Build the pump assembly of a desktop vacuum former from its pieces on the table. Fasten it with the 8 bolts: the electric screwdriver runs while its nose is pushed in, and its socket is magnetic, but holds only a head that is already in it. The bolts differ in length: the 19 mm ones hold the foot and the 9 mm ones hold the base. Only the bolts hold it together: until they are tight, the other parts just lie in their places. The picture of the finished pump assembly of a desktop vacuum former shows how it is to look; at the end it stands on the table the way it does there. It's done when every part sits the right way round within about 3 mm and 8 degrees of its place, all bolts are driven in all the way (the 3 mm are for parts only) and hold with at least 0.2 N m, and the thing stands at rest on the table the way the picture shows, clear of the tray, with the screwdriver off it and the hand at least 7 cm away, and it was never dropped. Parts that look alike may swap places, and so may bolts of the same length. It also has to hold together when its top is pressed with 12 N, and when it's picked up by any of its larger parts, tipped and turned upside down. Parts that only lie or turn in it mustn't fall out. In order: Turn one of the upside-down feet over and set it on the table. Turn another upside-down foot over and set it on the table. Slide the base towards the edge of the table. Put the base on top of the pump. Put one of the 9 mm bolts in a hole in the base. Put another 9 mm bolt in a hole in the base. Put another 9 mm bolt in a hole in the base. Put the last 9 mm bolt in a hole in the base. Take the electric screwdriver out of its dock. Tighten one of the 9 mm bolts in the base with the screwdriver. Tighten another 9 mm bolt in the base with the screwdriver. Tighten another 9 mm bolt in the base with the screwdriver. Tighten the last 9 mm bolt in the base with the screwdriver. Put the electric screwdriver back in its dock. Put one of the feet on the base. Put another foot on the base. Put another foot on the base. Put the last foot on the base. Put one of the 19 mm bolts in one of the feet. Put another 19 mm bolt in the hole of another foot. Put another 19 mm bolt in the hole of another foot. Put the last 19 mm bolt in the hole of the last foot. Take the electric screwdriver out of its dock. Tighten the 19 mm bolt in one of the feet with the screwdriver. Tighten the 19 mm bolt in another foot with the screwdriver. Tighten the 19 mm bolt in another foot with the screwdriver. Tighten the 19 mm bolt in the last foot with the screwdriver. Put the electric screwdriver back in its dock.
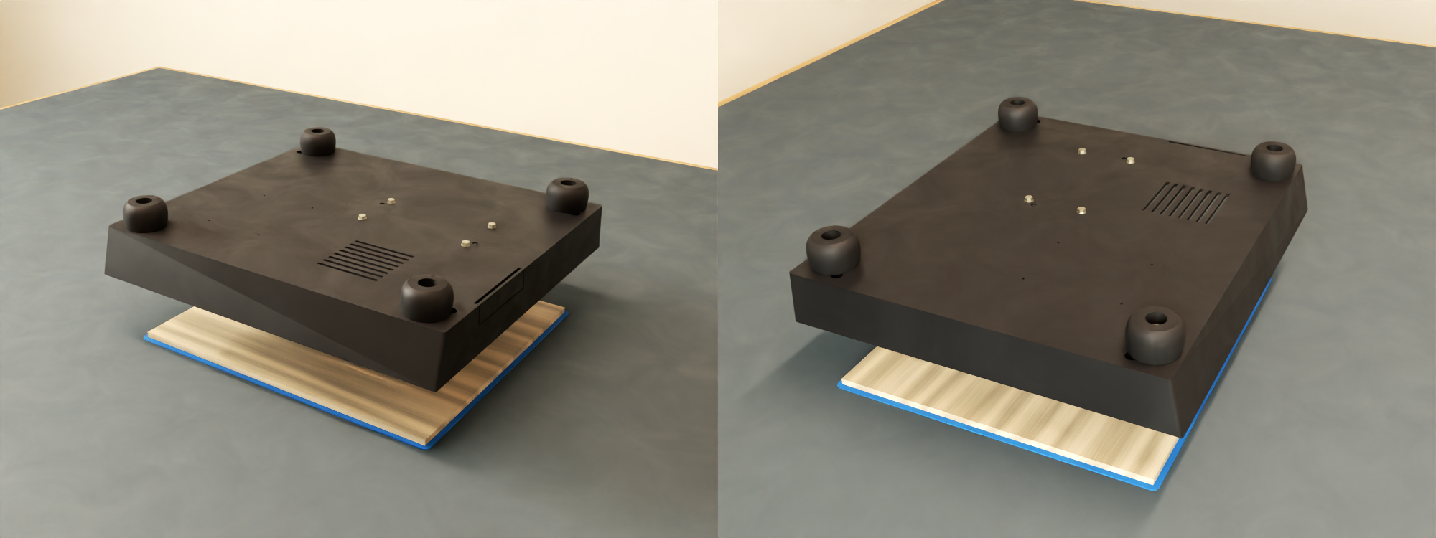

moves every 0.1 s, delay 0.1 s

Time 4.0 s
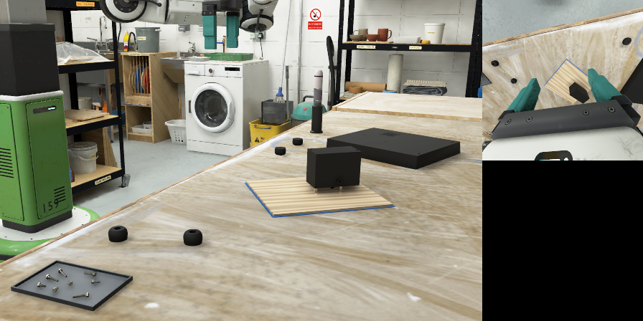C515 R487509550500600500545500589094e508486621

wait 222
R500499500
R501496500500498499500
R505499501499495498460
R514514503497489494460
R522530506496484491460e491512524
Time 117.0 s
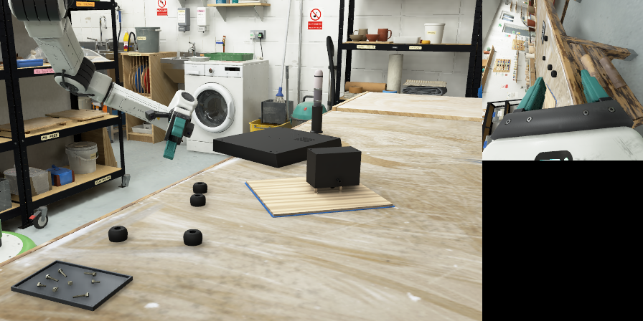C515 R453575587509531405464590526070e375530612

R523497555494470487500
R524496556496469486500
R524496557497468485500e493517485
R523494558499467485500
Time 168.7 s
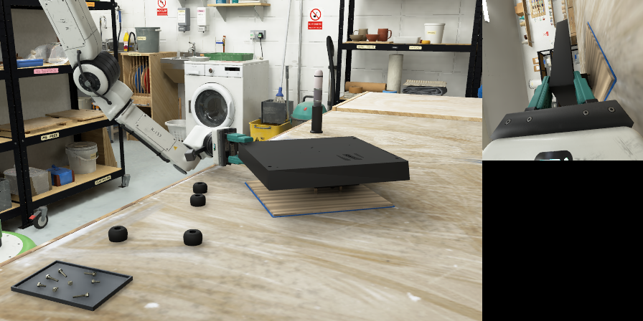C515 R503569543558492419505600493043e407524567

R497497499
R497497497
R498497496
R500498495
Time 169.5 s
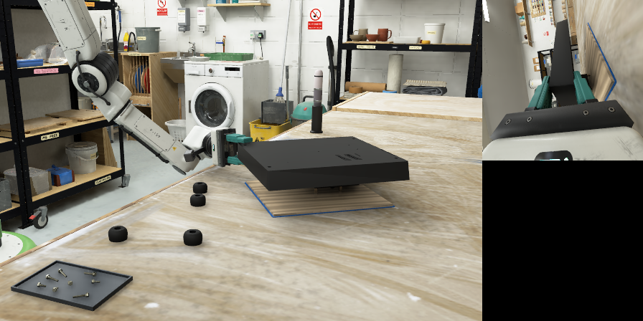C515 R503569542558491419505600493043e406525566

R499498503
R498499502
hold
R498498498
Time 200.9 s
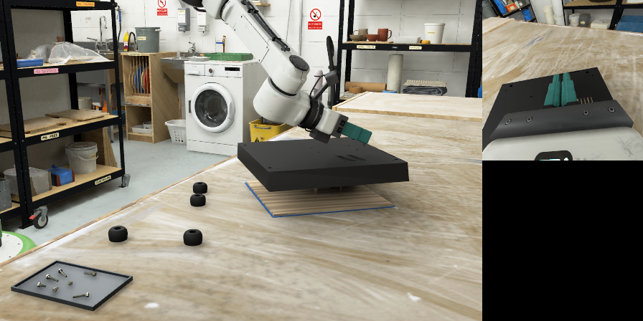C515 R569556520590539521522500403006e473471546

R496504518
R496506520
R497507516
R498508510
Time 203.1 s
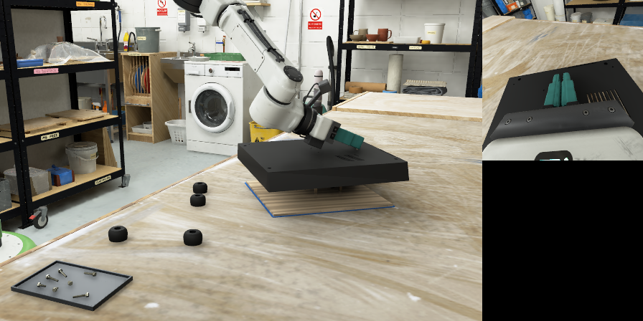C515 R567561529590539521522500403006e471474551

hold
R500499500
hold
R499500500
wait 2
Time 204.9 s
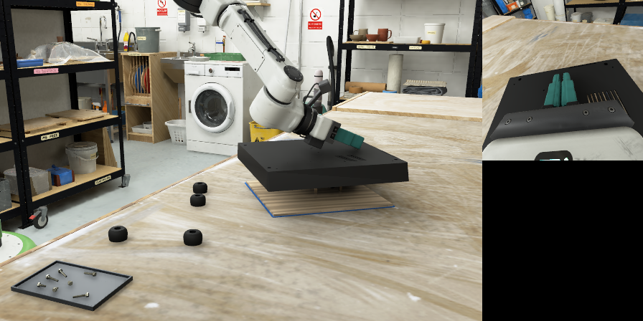C515 R567561529590539521522500403006e471473551

R498500500
R499500499
R500500498
R501500498
R502500499
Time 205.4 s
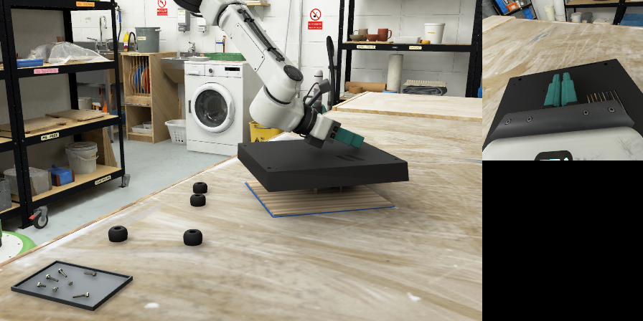C515 R567561529590539521523500403006e471474550

R502500500
R502500501
R501499501
R500499501
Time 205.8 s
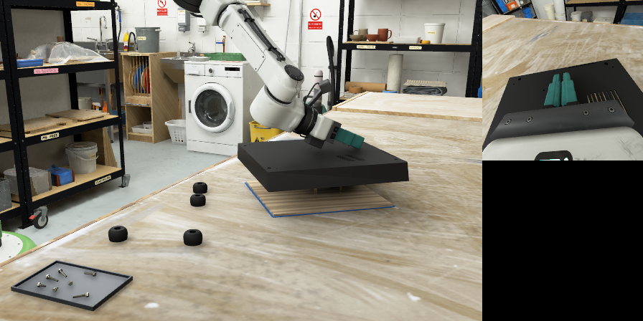C515 R567561529590539521523500403006e471474550

R499499501
R499499500
R499499499
R500500498
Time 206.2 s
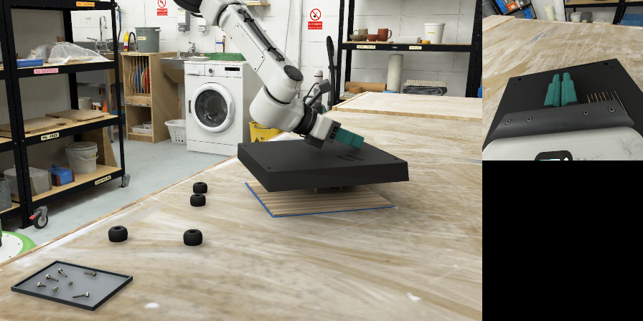C515 R567561529590539521522500403006e471474551

hold
R500500499
R501500500
R500500501
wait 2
R499499501
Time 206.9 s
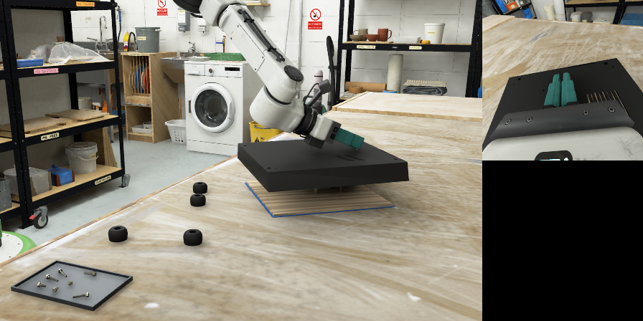C515 R567561529590539520522500403006e471474551

R499500500
hold
R500500499
hold
hold
R501499500
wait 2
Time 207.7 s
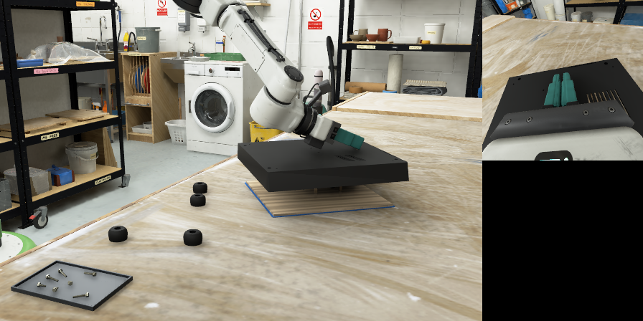C515 R567561529590539521523500403006e471474550

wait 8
R501497500
R501495500
hold
hold
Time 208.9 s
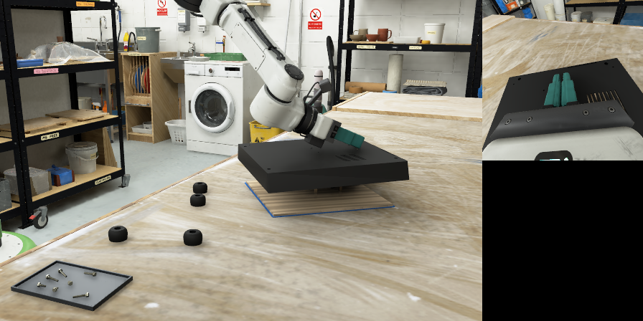C515 R567560529590539521522500403006e472473551

hold
R501500500
R501501500
R501501500
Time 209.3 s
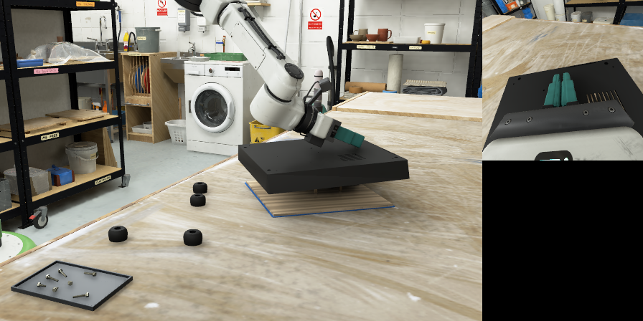C515 R567560529590539521523500403006e471473551

R501501500
R501501500
R501502500
R500500500500500500500
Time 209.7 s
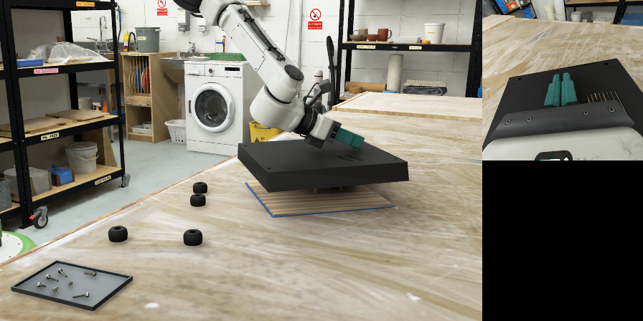C515 R567561529590539521523500403006e471474551

hold
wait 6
R501499500
R501498500
R501497500
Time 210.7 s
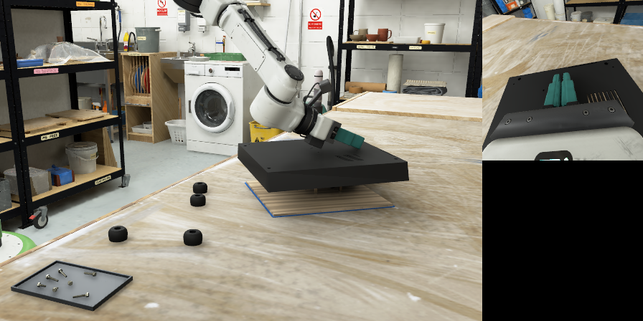C515 R567561529589540521523500403006e471473551

hold
hold
R501500501
R501501501
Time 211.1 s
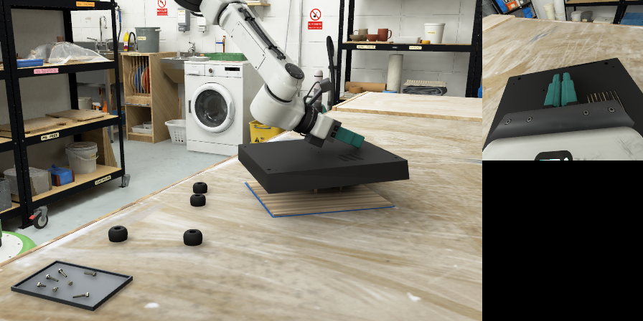C515 R567560529589540521523500403006e471473551

hold
R500500500
R500500500
R500501500
hold
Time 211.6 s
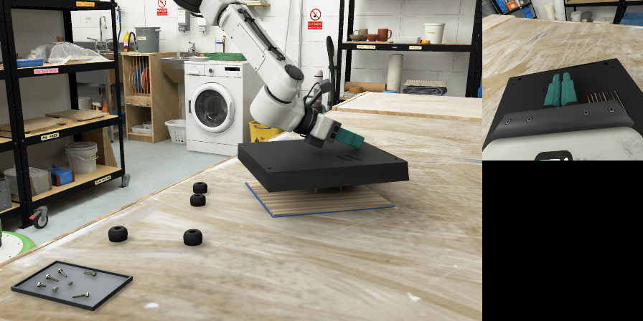C515 R567561529590539521523500403006e471474551

R501501500
hold
hold
R500500500
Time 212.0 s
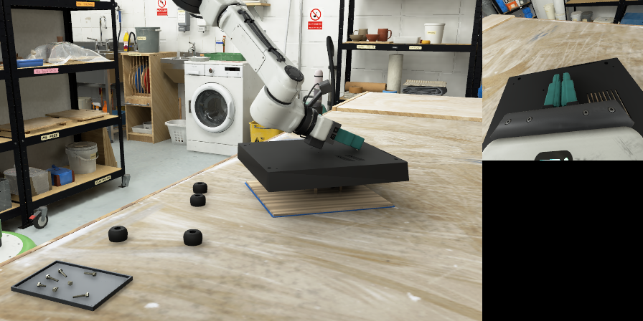C515 R567561529590539521523500403006e471474550

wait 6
R501499500500500500515
R501499500499500500510
hold
hold
hold
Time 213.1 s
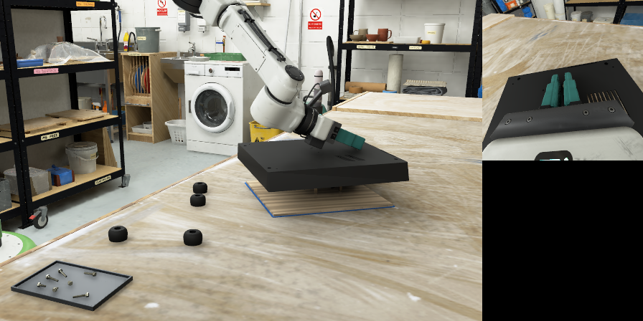C515 R567561529590540520523499403021e471474550

hold
hold
hold
hold
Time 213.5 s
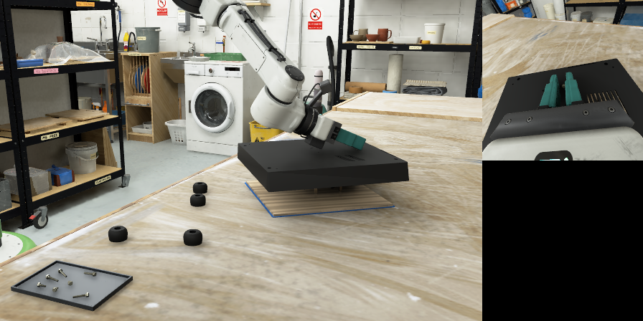C515 R567561529590540520523499403016e471474550

hold
hold
hold
hold
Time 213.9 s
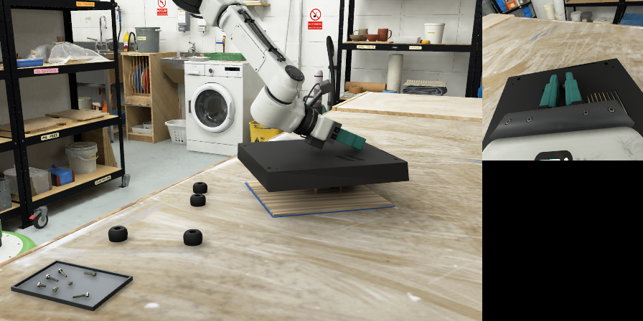C515 R567561529590540520523499403016e471474550

hold
hold
hold
hold
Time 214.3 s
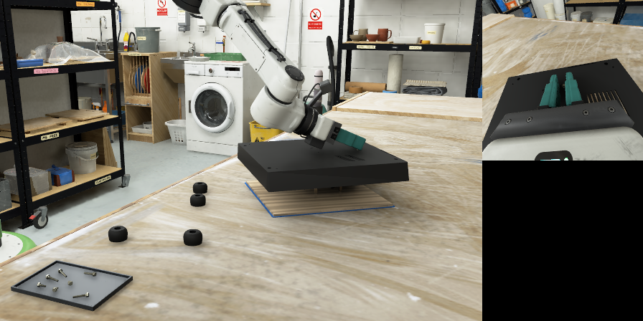C515 R567561529590540520523499403016e471474550

hold
hold
hold
hold
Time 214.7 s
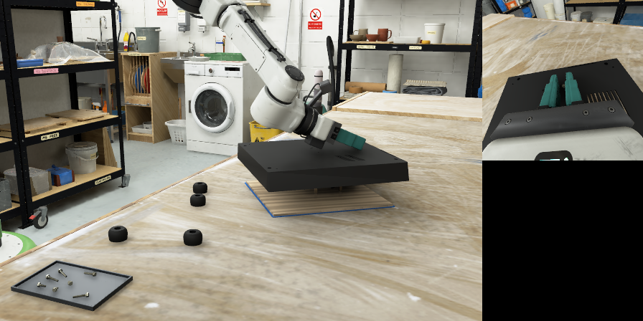C515 R567561529590540520523499403016e471474550

hold
hold
hold
hold
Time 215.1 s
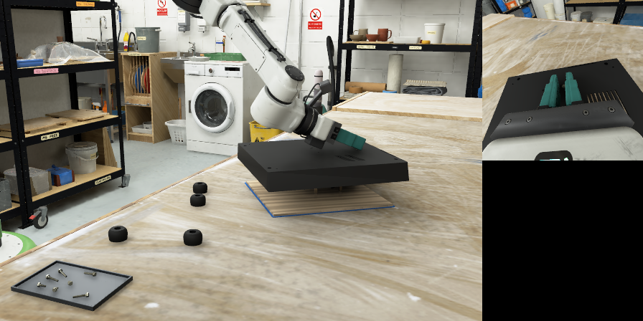C515 R567561529590540520523499403016e471474550

hold
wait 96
R499499500
R496493499
R492487497500500500494
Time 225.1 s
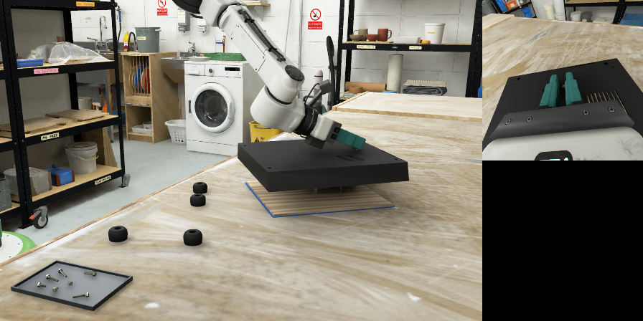C515 R567561529590540520523499403016e471474551

R485483486500500499500
R477483473
R469486461501500499504
R465490457501500500500
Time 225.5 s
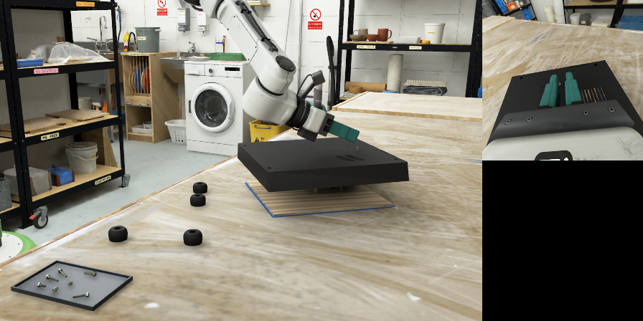C515 R559554521590539520522499403015e473468553

R463495456500501502500e504496485
R463497458499503504500
R462499458499505505500
R461500460499507507500
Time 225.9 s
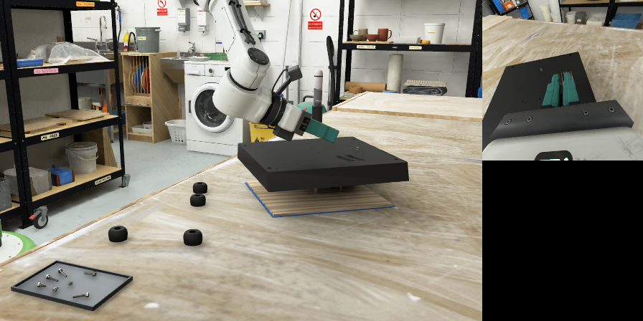C515 R544552503589542517519500402010e474467548

R461501461499508508500
R462501462499509509500
R461502461499510510500e503494488
R459503460499510511500
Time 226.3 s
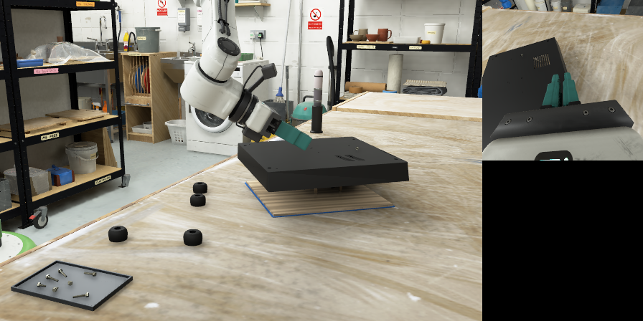C515 R528553487585553506507500400010e475465544

R458504460500511511500
R457505461500512511500
R457505463501512512500
R457506464502512513500
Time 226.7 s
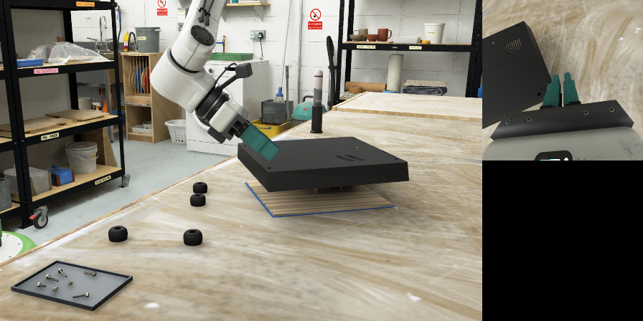C515 R510555470575566493491500400010e476464538

R458507463502513513500
R458509463502513513500
R458510465503513513500
R458510466504514513500
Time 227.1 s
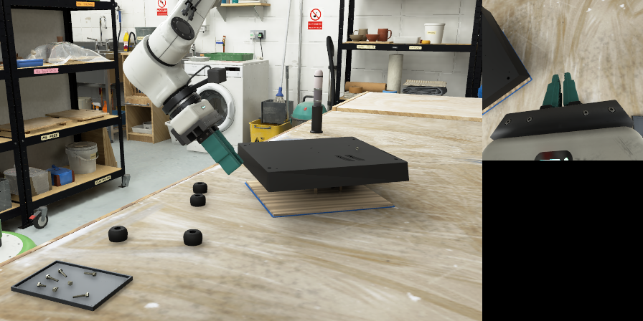C515 R492558454559579483473499404010e476464529

R457511466505515514500e497499471
R455512467506515514500
R454512468507515513500
R453513469508515513500
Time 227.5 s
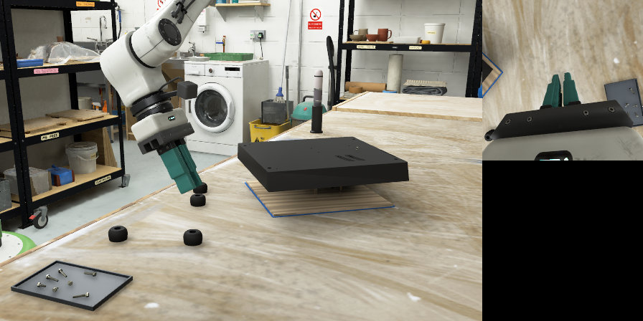C515 R476562442541589479455500410010e474464520

R452514470508515513500
R450515472509515513500
R450516474510516513500
R451518475512517513500
